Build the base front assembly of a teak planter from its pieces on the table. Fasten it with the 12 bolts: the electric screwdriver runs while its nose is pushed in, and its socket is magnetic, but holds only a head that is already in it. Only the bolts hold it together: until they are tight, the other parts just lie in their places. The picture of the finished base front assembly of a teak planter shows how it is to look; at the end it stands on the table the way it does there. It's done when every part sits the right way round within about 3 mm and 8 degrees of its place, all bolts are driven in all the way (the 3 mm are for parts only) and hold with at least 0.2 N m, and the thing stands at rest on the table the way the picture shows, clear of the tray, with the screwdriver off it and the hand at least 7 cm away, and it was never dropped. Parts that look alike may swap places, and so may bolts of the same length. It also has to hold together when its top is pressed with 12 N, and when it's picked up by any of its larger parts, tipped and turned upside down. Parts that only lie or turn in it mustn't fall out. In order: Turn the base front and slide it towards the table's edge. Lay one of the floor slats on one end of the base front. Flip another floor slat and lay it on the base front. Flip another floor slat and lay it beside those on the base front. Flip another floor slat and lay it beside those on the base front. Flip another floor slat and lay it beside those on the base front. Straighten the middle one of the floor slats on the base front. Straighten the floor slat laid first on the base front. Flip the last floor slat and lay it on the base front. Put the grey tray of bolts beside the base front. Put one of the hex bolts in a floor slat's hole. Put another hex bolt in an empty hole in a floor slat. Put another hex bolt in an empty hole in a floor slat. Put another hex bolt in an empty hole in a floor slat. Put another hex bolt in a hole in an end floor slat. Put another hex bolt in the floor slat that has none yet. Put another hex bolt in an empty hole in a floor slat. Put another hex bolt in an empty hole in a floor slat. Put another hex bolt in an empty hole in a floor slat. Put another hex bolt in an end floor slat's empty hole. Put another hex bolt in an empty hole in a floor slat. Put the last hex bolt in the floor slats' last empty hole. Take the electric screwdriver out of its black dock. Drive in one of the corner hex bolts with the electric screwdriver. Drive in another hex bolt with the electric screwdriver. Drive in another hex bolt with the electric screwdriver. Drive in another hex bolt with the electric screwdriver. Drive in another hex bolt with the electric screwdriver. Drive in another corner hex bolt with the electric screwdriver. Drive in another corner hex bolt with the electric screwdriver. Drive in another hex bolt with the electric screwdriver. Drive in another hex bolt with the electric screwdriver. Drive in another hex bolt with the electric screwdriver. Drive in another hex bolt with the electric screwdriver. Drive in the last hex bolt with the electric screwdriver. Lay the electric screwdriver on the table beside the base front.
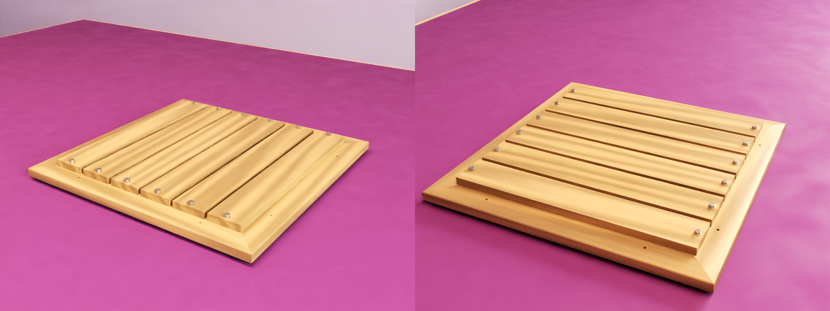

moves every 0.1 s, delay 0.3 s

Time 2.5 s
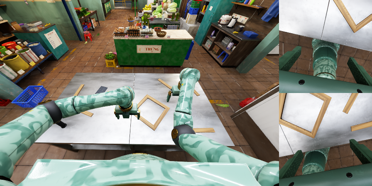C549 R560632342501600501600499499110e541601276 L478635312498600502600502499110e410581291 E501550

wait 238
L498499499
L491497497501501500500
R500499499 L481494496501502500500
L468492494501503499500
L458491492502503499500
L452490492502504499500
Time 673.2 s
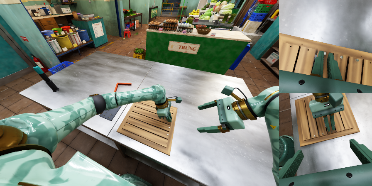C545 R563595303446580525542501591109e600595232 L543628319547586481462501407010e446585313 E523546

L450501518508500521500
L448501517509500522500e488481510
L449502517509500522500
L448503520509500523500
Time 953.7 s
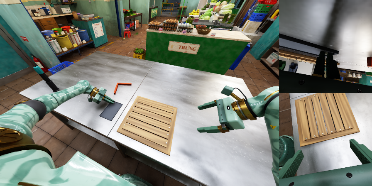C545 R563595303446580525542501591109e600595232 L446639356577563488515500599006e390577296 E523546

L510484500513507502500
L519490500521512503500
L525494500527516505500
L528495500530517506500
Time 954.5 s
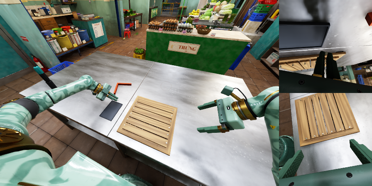C545 R563595303446580525542501591109e600595232 L457631357569573500542460582006e387574295 E523546

L526497502528522512500
L526496501527523513500
L526497501525523514500
L528496502525523515500
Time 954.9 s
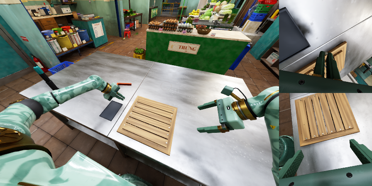C545 R563595303446580525542501591109e600595232 L469630359559580514570441541006e390577297 E523546

L528496502524523516500
L527496502523524517500
L525497501521524517500
L523498500519522516500
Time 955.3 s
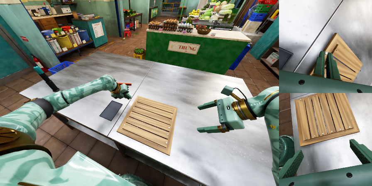C545 R563595303446580525542501591109e600595232 L480628360548584526587452493006e399580302 E523546

L518503501515516513500
L511510501509510508500
L505512500504505504500
L501509500
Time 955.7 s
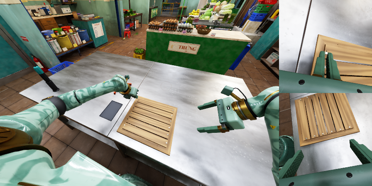C545 R563595303446580525542501591109e600595232 L491626361538585537586482453006e408583306 E523546

L499505500
hold
hold
hold
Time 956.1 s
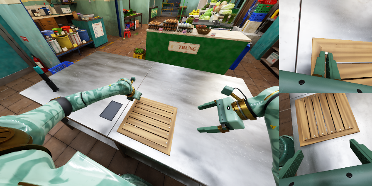C545 R563595303446580525542501591109e600595232 L493630362535585539584490447006e410584306 E523546

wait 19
L500500499501500501500
L500501499502500502500
L500502498502500502500
L499502498
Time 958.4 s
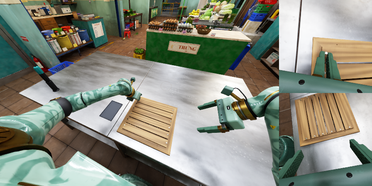C545 R563595303446580525542501591109e600595232 L493631362535585539584490447006e410585306 E523546

L499502499500500501500
hold
hold
L500500500
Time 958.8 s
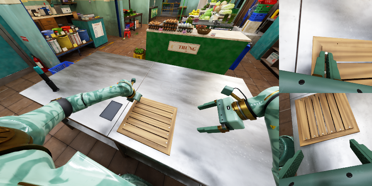C545 R563595303446580525542501591109e600595232 L493632361533585541584493447006e410585306 E523546

hold
L500501499
hold
L499501500
L499501500
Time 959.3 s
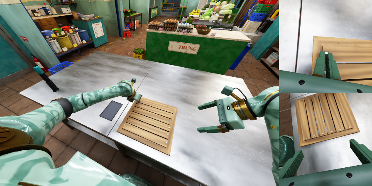C545 R563595303446580525542501591109e600595232 L493632362533585541584493447006e411585306 E523546

L499501500
hold
L500500500
hold
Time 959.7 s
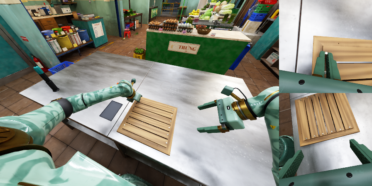C545 R563595303446580525542501591109e600595232 L493633362533585540584493446006e410585306 E523546

hold
hold
hold
hold
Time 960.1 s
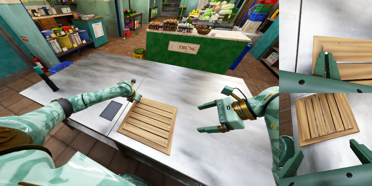C545 R563595303446580525542501591109e600595232 L493633362533585540584493447006e411586306 E523546

hold
hold
hold
hold
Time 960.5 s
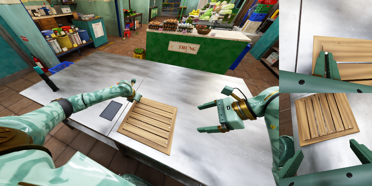C545 R563595303446580525542501591109e600595232 L493633362533585540584493447006e411586306 E523546

hold
hold
hold
hold
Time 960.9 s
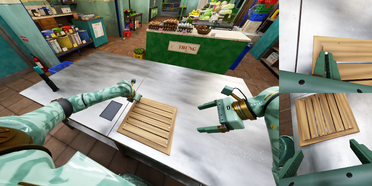C545 R563595303446580525542501591109e600595232 L493633362533585540584493447006e411586306 E523546

hold
hold
hold
hold
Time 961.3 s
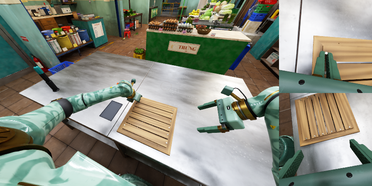C545 R563595303446580525542501591109e600595232 L493633362533585540584493447006e411586306 E523546

hold
hold
hold
hold
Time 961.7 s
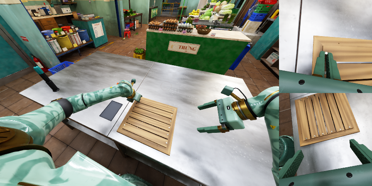C545 R563595303446580525542501591109e600595232 L493633362533585540584493447006e411586306 E523546

hold
hold
hold
hold
hold
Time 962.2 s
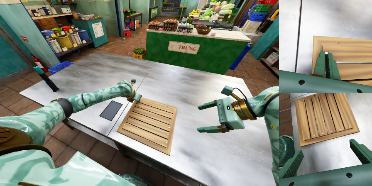C545 R563595303446580525542501591109e600595232 L493633362533585540584493447006e411586306 E523546

hold
hold
hold
hold
hold
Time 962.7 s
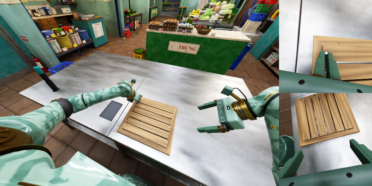C545 R563595303446580525542501591109e600595232 L493633362533585540584493447006e411586306 E523546

hold
hold
hold
hold
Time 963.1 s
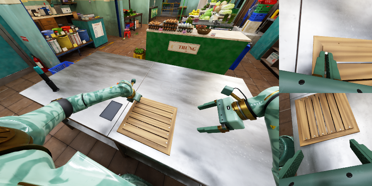C545 R563595303446580525542501591109e600595232 L493633362533585540584493447006e411586306 E523546

hold
hold
hold
hold
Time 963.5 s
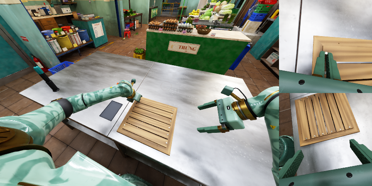C545 R563595303446580525542501591109e600595232 L493633362533585540584493447006e411586306 E523546

hold
hold
hold
R501500499500500500462 L500500499501500500514
R503501497499501499500 L500500499501500500504
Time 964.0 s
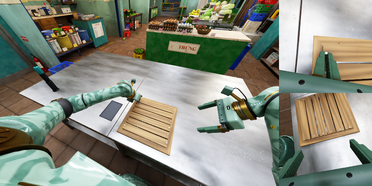C545 R563595303446580525542501591109e600595232 L493633362533585540584493447006e411586306 E523546

R507503494498503498500 L500499499500500500500
R513505490497504497500 L500496500
R519506487496506496500 L500492500
R523507485495507495500 L500487500
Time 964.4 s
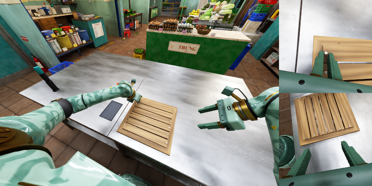C545 R564596302447581525544501590071e601594230 L493633361533585541584493446010e411586305 E523546

R525508483494508494500e513494482 L497484499500502501540
R528509481494509493500 L491483494499505503540
R529509480494510493500 L483484488499510506540
R529510480494510493500 L473482483498517509521
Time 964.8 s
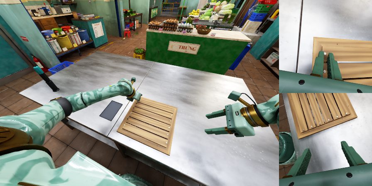C545 R574599296455586524553504585071e607592223 L493628362533585541584493446024e410584307 E523546

R528511480494509493500e509494478 L465482480497523511500
R529512479495509493500 L459482477496526512500
R530512479495510493500 L458482475496527511500
R529511481495510493500 L459483473496527510500
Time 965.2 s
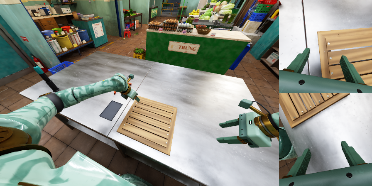C545 R586604288468592522565505576071e612589213 L483621355531590531570501428072e400575307 E523546

R526509483496509493500e504496483 L461485473495526509500
R523508485496508494500 L463485475495525508500
R519506487497507495500 L467487479495522506500
R513504491498504496500 L476491485497516505500
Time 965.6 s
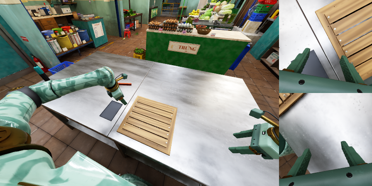C545 R599608280480596519575502566071e615587204 L466614344526595515537505407072e387564302 E523546

R506502496499502498500 L485495491498509503500
L494498497498504501500
L498499499
hold
